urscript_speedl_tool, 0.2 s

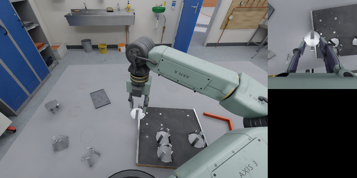R 19 392 328, 0 100 0, 98 0 -20, 43. Base. Camera 558, 0 67 74, 100 0 0

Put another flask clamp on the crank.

speedl(in_tool([0.018, 0.123, 0.000, -0.02, 0.03, 0.68]), a=5)
rq_move(176)
set_base([0.000, 0.000, 0.00])
